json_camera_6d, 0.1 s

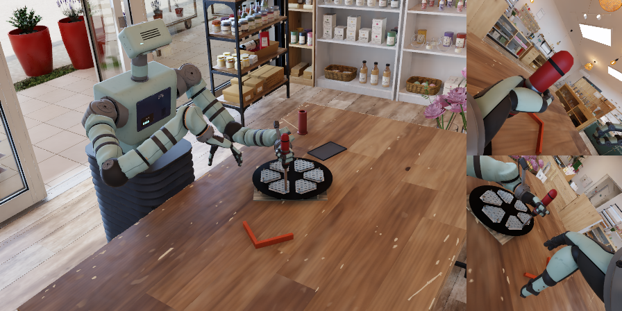R -28 24 1606, 7 88 48, 100 -5 -6, 81, tips 13 -11 103, 18 87 105, 3 89 105. L 147 16 1656, -66 34 -67, -75 -35 57, 0, tips 29 -53 87, 17 -30 59, 5 -30 57. Base. Camera 1007, -7 -87 -48
{"right": {"position": [-0.028, 0.024, 1.606], "rotation": [0.030, -0.479, 0.877, 0.997, -0.051, -0.063], "gripper": 0.081, "thumb": [0.013, -0.011, 0.103], "index": [0.018, 0.087, 0.105], "middle": [0.003, 0.089, 0.105]}, "left": {"position": [0.147, 0.016, 1.656], "rotation": [0.036, -0.873, -0.486, -0.747, -0.346, 0.567], "gripper": 0.000, "thumb": [0.029, -0.053, 0.087], "index": [0.017, -0.030, 0.059], "middle": [0.005, -0.030, 0.057]}, "base": [0.000, 0.000, 0.000]}

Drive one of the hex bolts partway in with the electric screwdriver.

{"right": {"position": [-0.028, 0.024, 1.606], "rotation": [0.030, -0.479, 0.877, 0.997, -0.050, -0.062], "gripper": 0.081, "thumb": [0.013, -0.011, 0.103], "index": [0.018, 0.089, 0.104], "middle": [0.003, 0.089, 0.105]}, "left": {"position": [0.147, 0.018, 1.657], "rotation": [0.049, -0.876, -0.480, -0.746, -0.352, 0.565], "gripper": 0.000, "thumb": [0.028, -0.055, 0.085], "index": [0.018, -0.038, 0.047], "middle": [0.006, -0.038, 0.047]}, "base": [0.000, 0.000, 0.000]}
